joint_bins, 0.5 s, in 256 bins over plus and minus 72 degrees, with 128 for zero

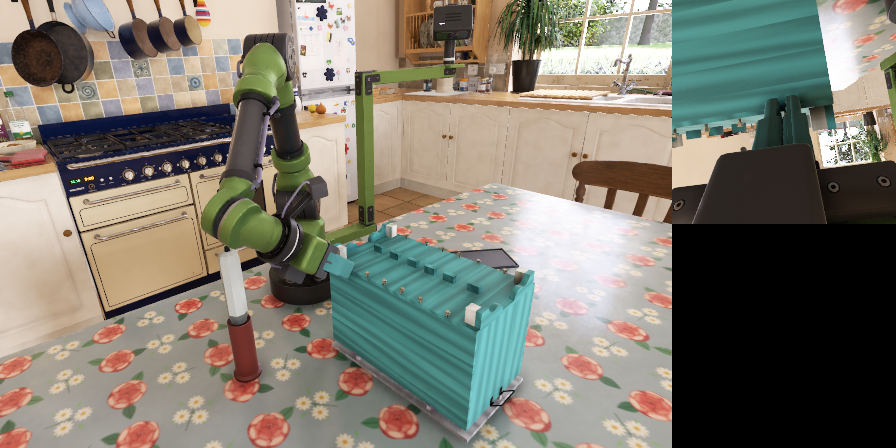R joints 42 18 0 113 -5 113 -6, 261 -84 189, -7 78 -62, -100 -9 0, 6. Camera 718 -415 500, -75 53 -39, 59 80 -5

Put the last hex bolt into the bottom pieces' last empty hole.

128 128 128 128 128 128 128 0
